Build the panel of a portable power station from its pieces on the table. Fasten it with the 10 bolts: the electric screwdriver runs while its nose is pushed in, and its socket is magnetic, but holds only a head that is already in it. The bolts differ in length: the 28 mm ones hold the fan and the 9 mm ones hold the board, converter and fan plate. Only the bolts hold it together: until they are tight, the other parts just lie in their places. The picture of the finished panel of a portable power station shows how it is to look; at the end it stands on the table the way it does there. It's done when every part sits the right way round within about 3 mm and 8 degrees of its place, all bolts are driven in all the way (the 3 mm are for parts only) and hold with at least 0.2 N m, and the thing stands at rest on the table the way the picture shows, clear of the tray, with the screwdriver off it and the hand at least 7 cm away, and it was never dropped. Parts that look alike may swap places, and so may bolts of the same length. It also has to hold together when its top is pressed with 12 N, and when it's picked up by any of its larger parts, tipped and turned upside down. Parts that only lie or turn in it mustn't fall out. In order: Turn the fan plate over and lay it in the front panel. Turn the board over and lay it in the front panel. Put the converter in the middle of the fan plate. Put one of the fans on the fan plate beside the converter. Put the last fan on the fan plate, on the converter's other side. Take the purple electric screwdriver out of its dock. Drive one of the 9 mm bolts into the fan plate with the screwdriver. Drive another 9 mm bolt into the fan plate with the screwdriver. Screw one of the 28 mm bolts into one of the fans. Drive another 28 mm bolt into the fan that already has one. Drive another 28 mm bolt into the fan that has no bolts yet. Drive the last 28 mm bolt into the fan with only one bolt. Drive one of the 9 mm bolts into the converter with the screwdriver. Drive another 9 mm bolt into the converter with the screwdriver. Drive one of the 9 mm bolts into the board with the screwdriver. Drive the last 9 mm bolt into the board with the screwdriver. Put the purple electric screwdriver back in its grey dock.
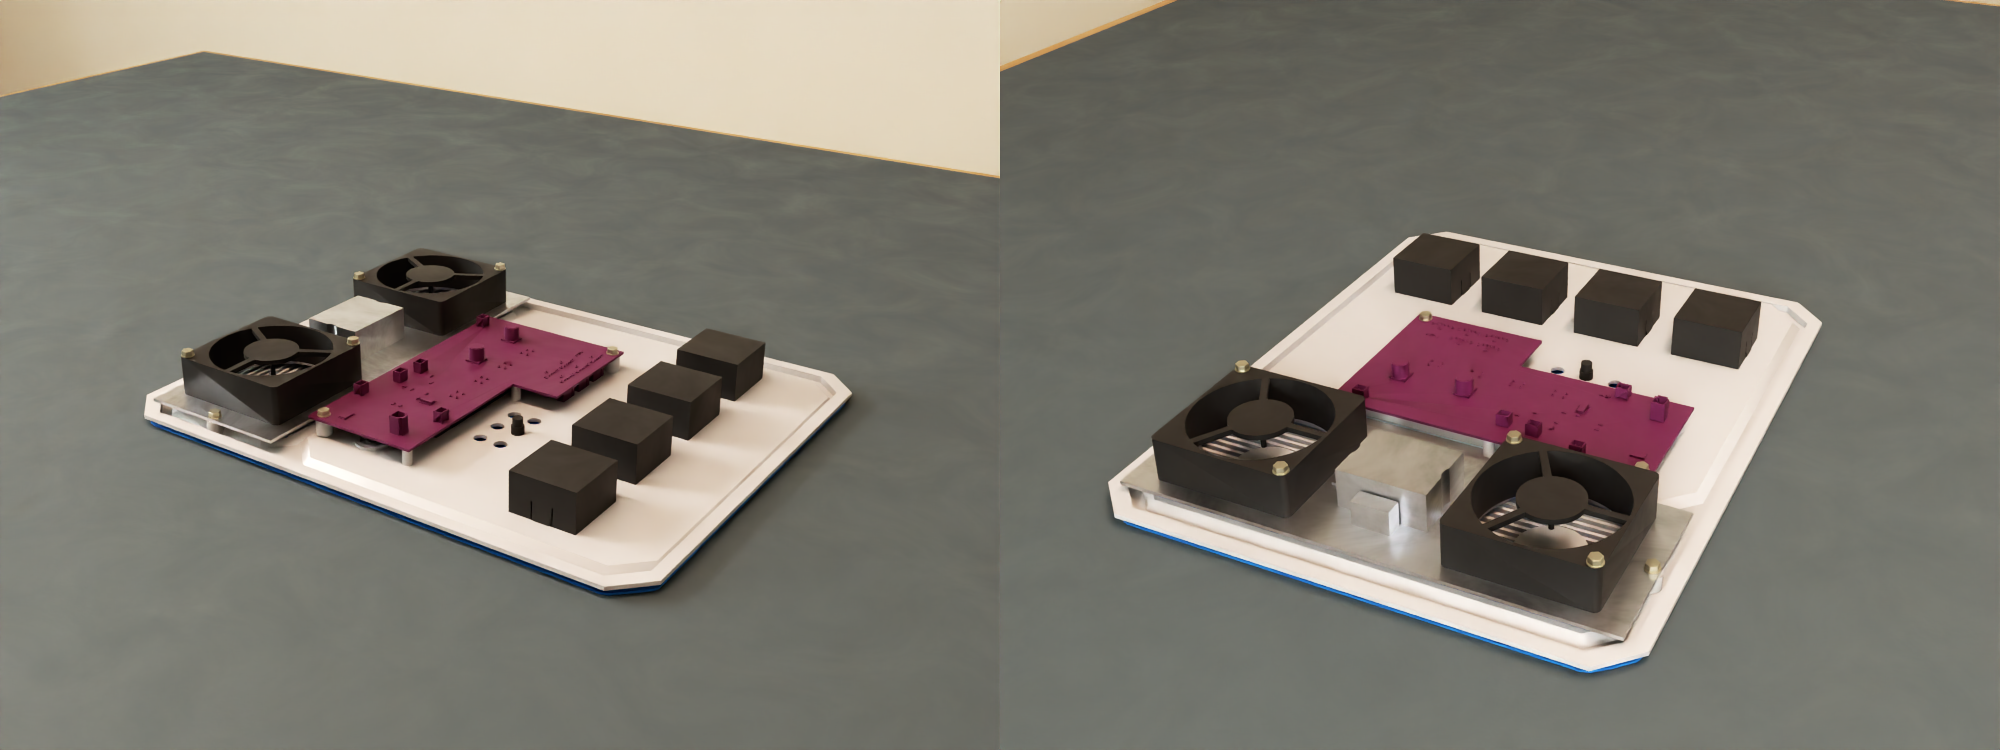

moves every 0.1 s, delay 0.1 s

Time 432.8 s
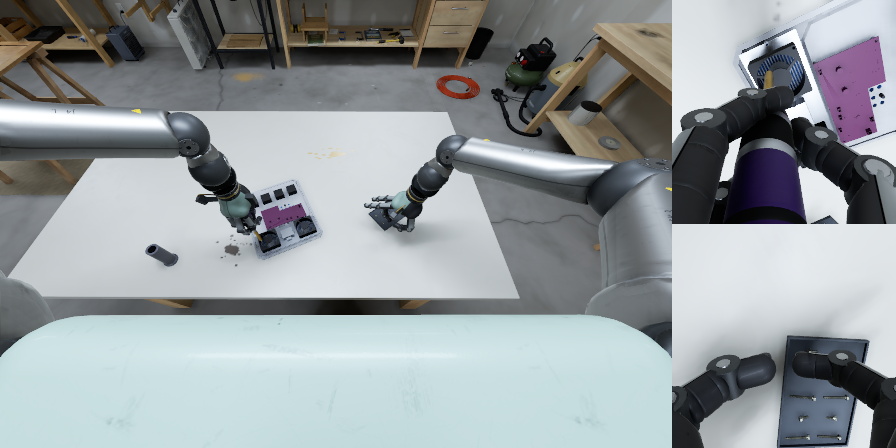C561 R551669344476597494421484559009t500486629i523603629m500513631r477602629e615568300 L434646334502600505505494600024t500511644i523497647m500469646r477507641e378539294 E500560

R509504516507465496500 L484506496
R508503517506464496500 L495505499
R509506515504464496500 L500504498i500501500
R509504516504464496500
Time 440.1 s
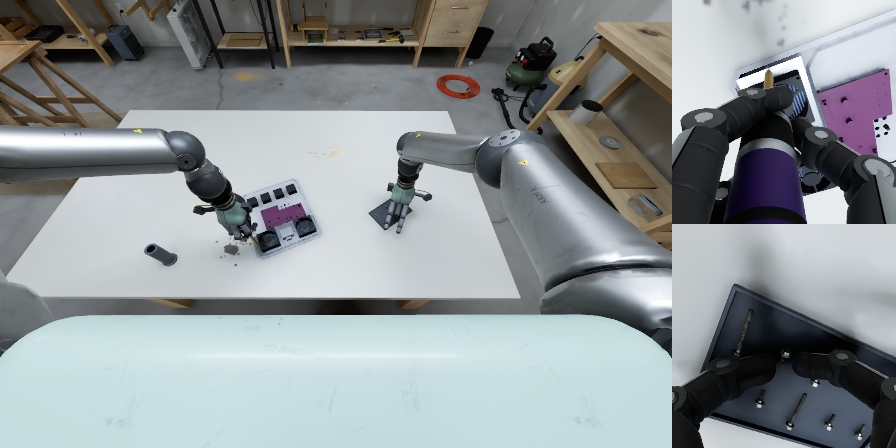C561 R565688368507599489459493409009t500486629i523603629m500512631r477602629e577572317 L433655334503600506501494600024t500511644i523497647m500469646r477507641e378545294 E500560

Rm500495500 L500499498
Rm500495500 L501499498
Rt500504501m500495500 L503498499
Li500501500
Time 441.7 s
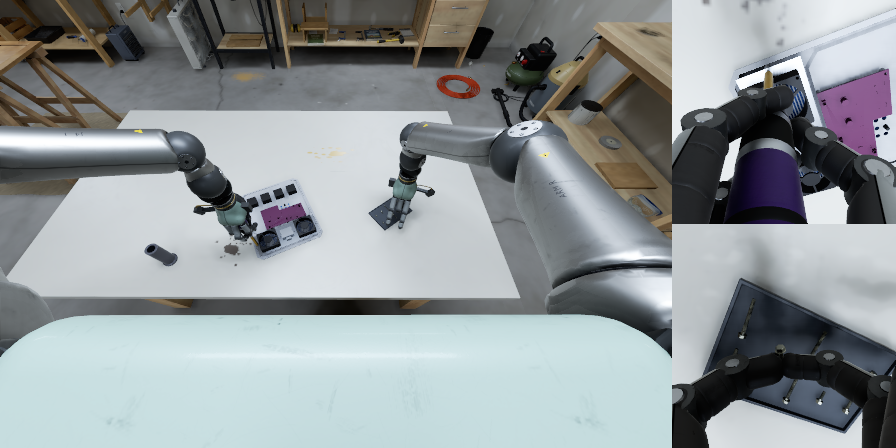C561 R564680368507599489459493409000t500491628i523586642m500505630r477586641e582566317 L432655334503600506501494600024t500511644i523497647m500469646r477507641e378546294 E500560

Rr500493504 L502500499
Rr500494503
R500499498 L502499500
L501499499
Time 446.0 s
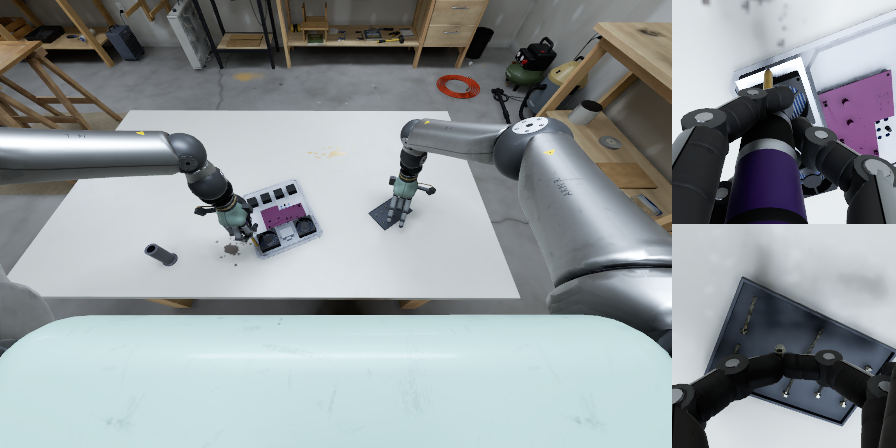C561 R564678368507599489459493409000t500491628i523587642m500505630r477578645e582565317 L433657334503600506501494600024t500510644i523497647m500469646r477507641e378546294 E500560

R498483494501511500500 L501504499m500528491
R496483490502519501500 L500505499
R494489486502527502500
R493494484501532503500 L500503498500500500500
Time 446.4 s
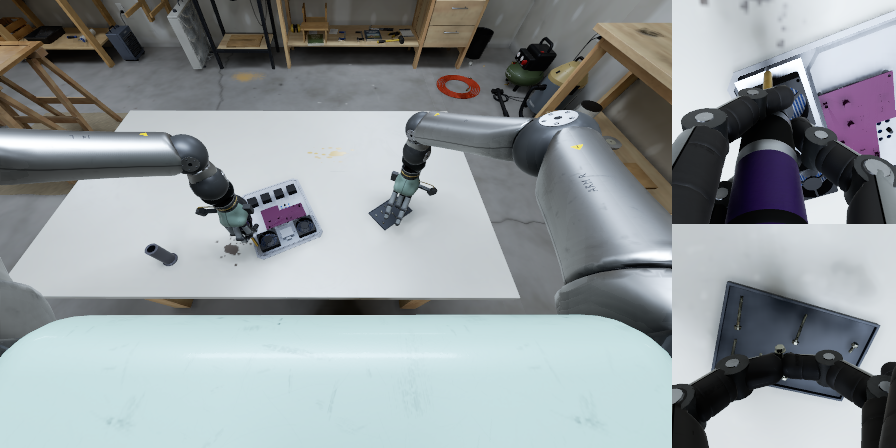C561 R562672365503599490436494423000t500491628i523587642m500505630r477578645e590563315 L433658334502600506501494600024t500510644i523497647m500469646r477507641e378547295 E500560

R492497483500534503500
R491497483500535503500m500495498
R491496484499535503500
R492495483498535503500
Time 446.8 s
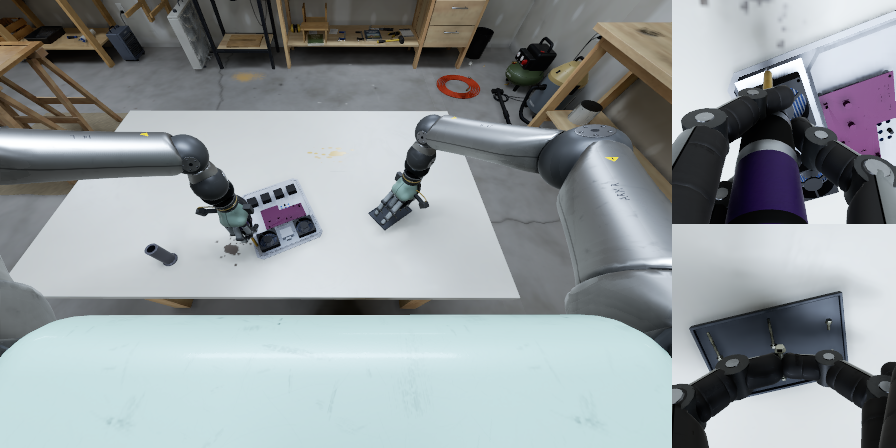C561 R558671358494599491406491466000t500491628i523587642m500505630r477578645e600566310 L432658334502600506502494600024t500510644i523497647m500469646r477507641e378547295 E500560

R493495483498535503500e518505489 L500503498
R493495483497535504500
R492496483496535504500
R492496483495535504500
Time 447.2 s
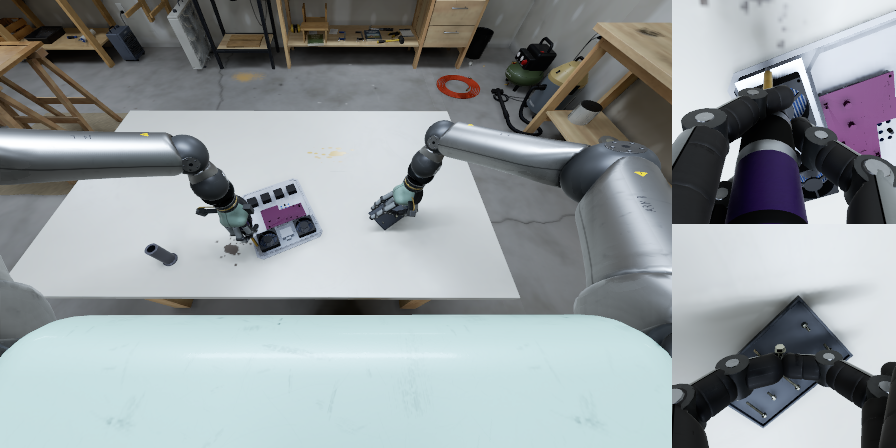C561 R554669351485599493403486519000t500491628i523587641m500505630r477578645e609569304 L432658334502600506502494600024t500510644i523497647m500469646r477507641e378547295 E500560

R492495484494534504500
R493495484494534504500 L500503498
R493496484493534504500i500502499
R492497484492534505500
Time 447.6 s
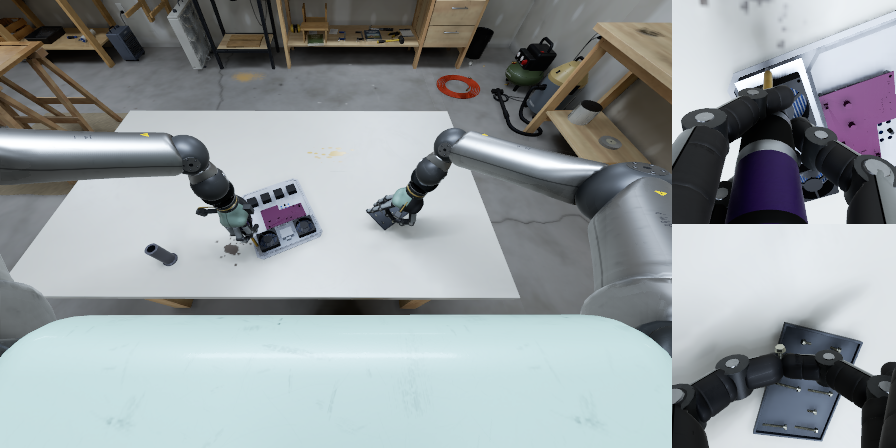C561 R550667344476597494426485566000t500491628i523587641m500505630r477578645e615573297 L432658334502600506502494600024t500510644i523497647m500469646r477507641e378547296 E500560

R491497484492533505500e512506487
R490497485492533507500
R489497487492532511500 L500503498
R488499489493530515500
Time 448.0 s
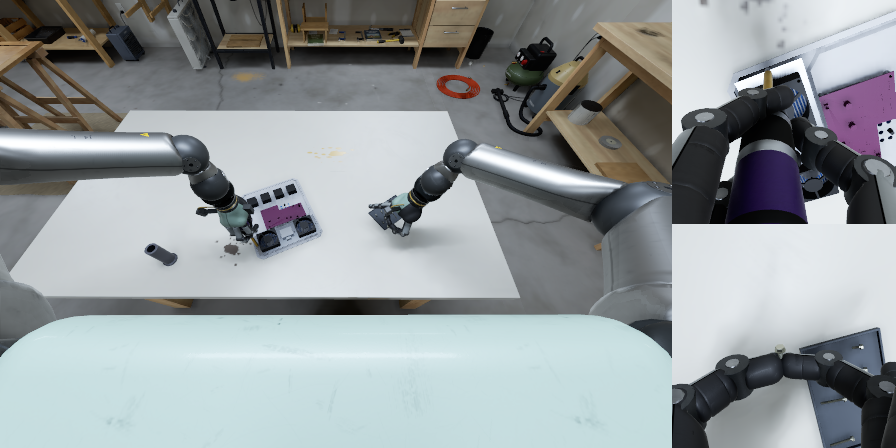C561 R546666338463593498468489594000t500491628i523589640m500505630r477578645e622577289 L433658334502600506502494600024t500510644i523497647m500469646r477507641e379547296 E500560

R487500492495527519500
R486502495497524522500 L500503498
R484504498500521526500 Li500502499
R482505500502518530500e511517467
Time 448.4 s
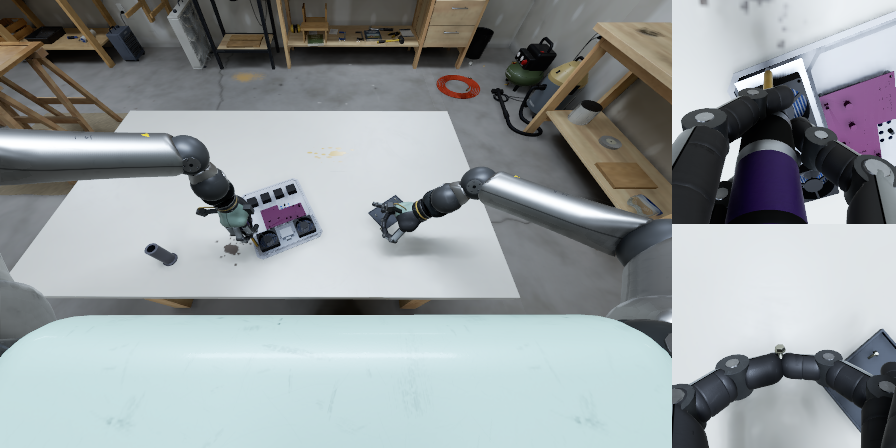C561 R538666337437577512508491599000t500491628i523589640m500505630r477578645e630583275 L432658335502600506502494600024t500510644i523497647m500469646r477507641e378547296 E500560

R482506503503514531500
R481507506504512532500 Li500501500
R481509506505510533500
R481509506505508531500t500505496
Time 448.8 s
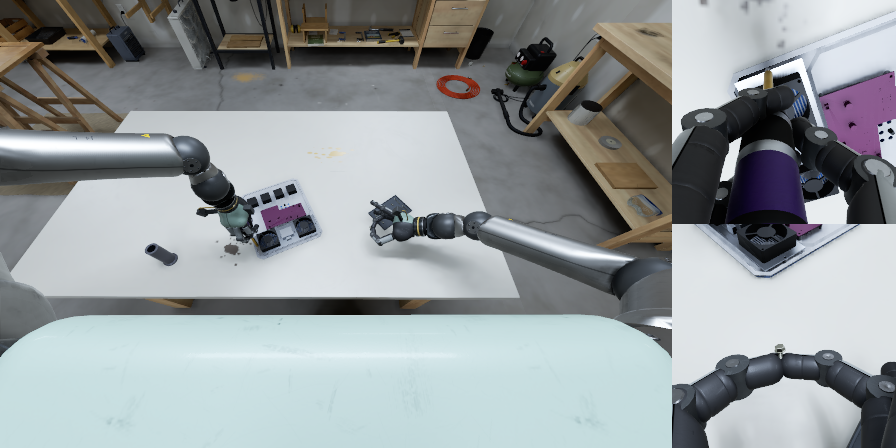C561 R530669340413539529530496595000t500491628i523589640m500505630r477578645e628595265 L432658335502600506502494600024t500510644i523497647m500469646r477507641e378547296 E500560

R480508506505505528500
R480507505505503523500
R484505504505501515500 L500503498
R489503502503500508500 L500503498
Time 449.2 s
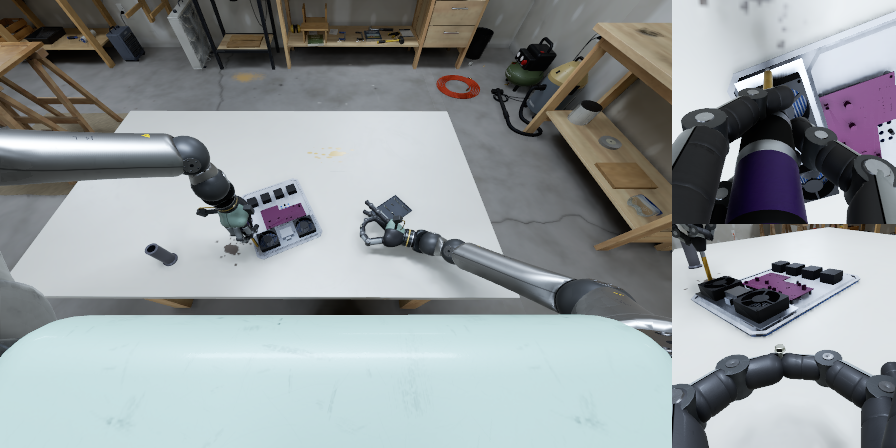C561 R522671342406506535535501594000t500491628i523589640m500505630r477578645e616610263 L432658335502600506502494600024t500510644i523497647m500469646r477507641e379547296 E500560

hold
hold
R500499499501501500500
hold
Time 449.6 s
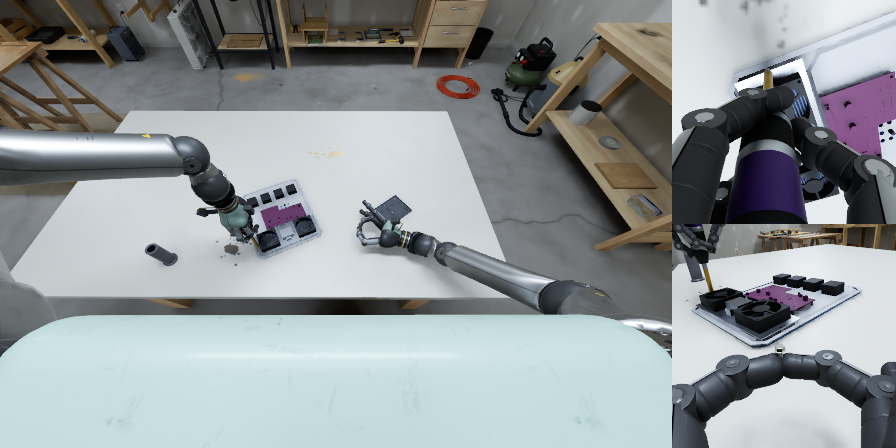C561 R521671343407503535535500594000t500491628i523589640m500505630r477578645e614612263 L432658335502600506502494600024t500510644i523497647m500469646r477507641e379547296 E500560

R499500499500500500500
Rm500496499 Li500503499
R500499500t500505496 Li500501499r500501500
hold
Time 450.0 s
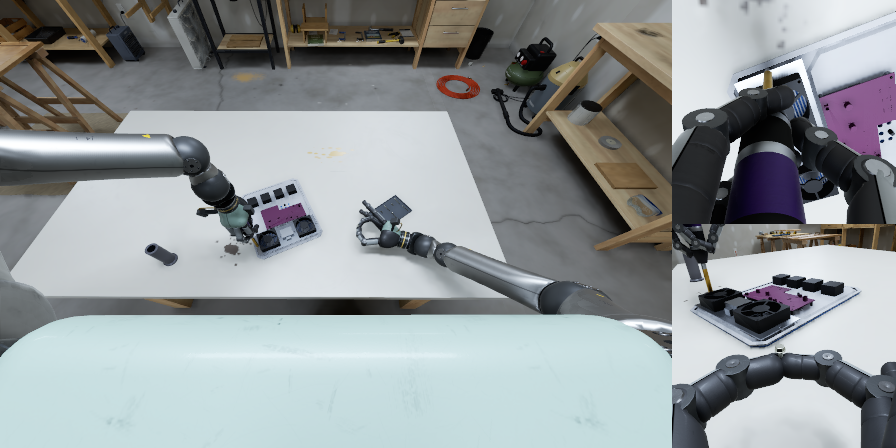C561 R520671343407503535535500594000t500491628i523589640m500505630r477578645e614612263 L432659335502600506501494600024t500511644i523497647m500469646r477507641e379547296 E500560

hold
Lr500502499
hold
hold
Rm500496498
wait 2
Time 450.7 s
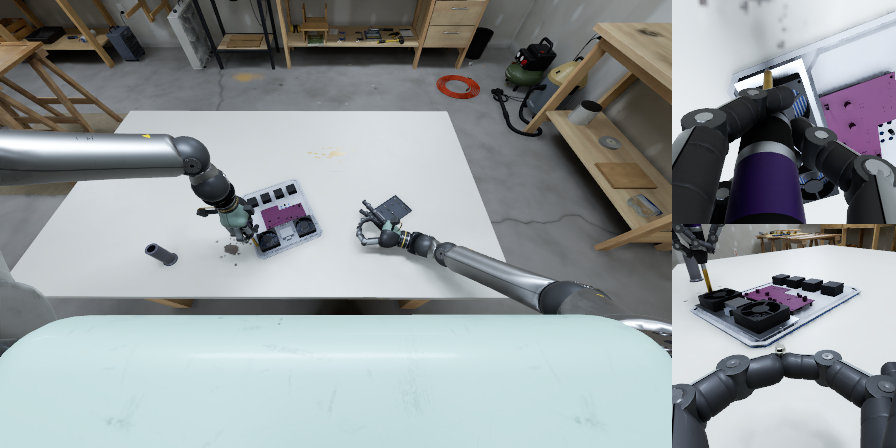C561 R521671343407503535535500594000t500491628i523589640m500505631r477578645e614612263 L432659335502600506502494600024t500511644i523497646m500469646r477507641e379547296 E500560

hold
Li500500501
Lr500502498
hold
Li500501499
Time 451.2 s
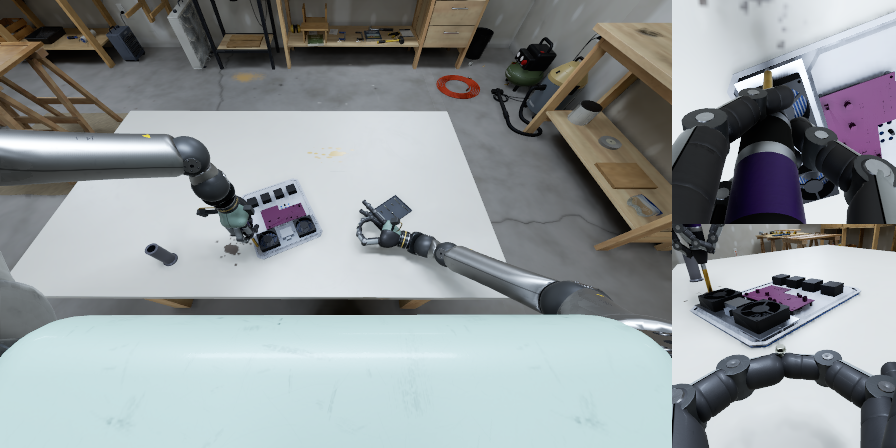C561 R521671343407503535535500594000t500491628i523589640m500504631r477578645e614612263 L432659335502600506502494600024t500511644i523497647m500469646r477508640e379547296 E500560

Lr500501500
hold
hold
Lr500501499
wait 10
L500499498
L500497498
L500496498
L500495499
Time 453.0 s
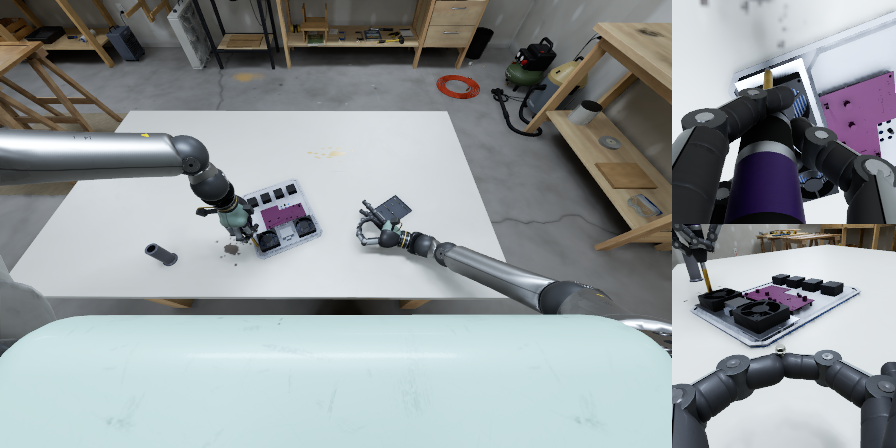C561 R521671343406503535535500594000t500491628i523589640m500504631r477578645e614612263 L432658334502600506502494600024t500511644i523497647m500469646r477508640e378547295 E500560

L501492499
L501490499
L500491499
L500489499r500502499
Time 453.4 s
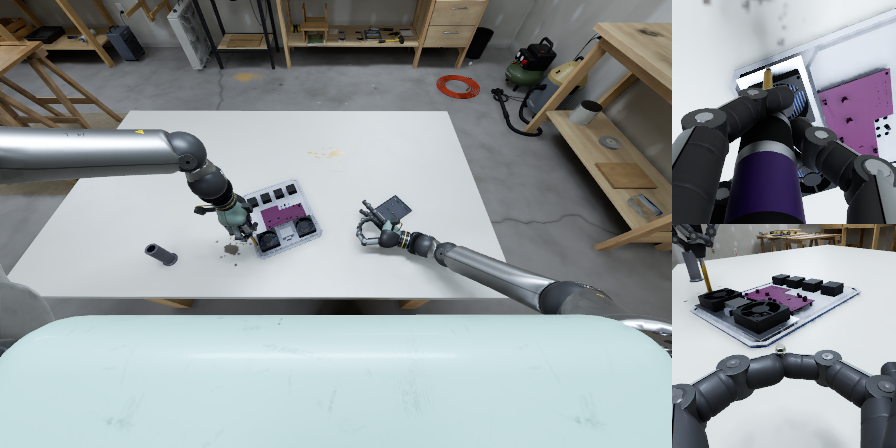C561 R521671343407503535535500594000t500491628i523589640m500504631r477578645e614612263 L432655334502600506501494600024t500511644i523497647m500469646r477508640e378546295 E500560

L501483499
L503477498e501487500
Re500499503 L507471500500499500500
L517471502500497500500e511485509
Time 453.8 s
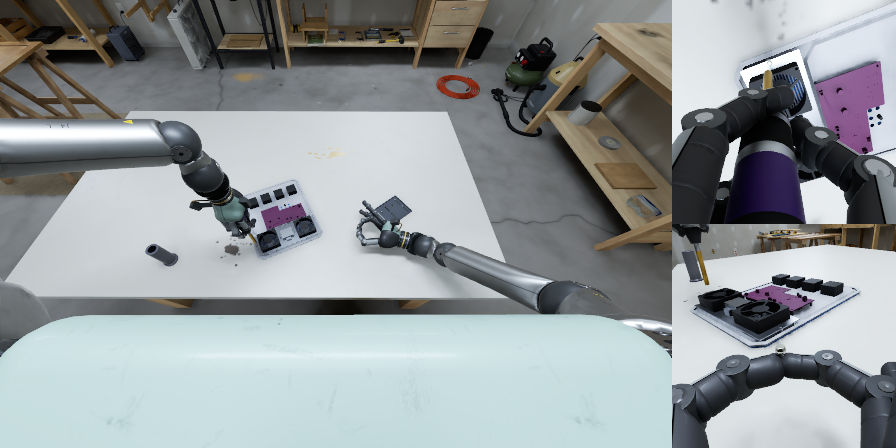C561 R521672343406503535535500594000t500491628i523589640m500504631r477578645e614612264 L434646334503600506501494600024t500511644i523497647m500469646r477509640e377542294 E500560

L534481503499494500500
L546489505499492500500
L549494505499491501500
L549494505500491500500
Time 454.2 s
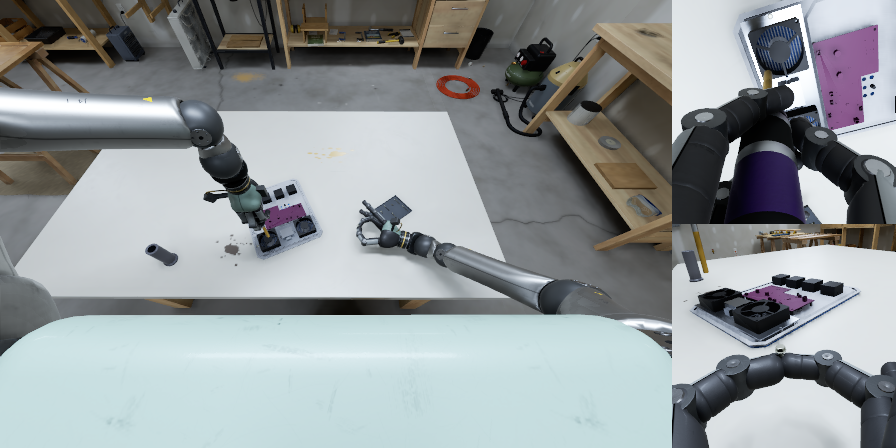C561 R521672343407503535535500594000t500491628i523589640m500504631r477578645e613612264 L451641336501600505490495599024t500511644i523497647m500469646r477509639e390538305 E500560

L549494504500491500500e541497527
L549493505500491500500
L549492506501491500500i500500501
L549494505501491500500i500500501
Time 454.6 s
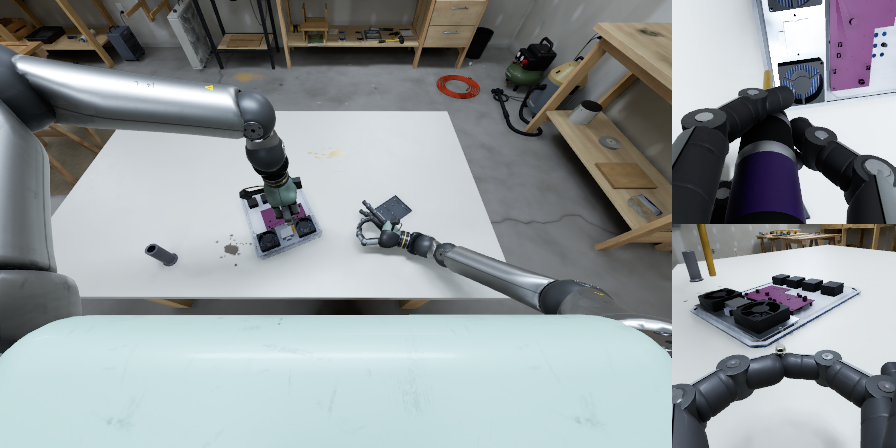C561 R520672342407503535535500594000t500491628i523589640m500504631r477578645e614612264 L473638339500600506476494597024t500511644i523497647m500469646r477509639e408537315 E500560

L550494504500492499500i500501500e547499516
L548494504500492499500i500501499e549489512
L548492505500491500500
L547492505500491500500e549496506
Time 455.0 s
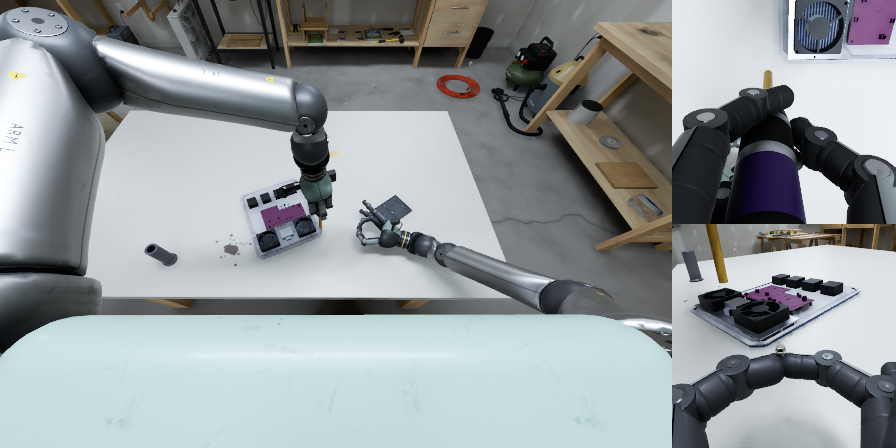C561 R520672342407503535535500594000t500491628i523589640m500504631r477578645e613612264 L497636341499600506462495592024t500511644i523497647m500469646r477509639e429535321 E500560

L547494505500491499500
L544493505501492499500e545499501
L537495504501494500500e543492498
L528496504501495500500
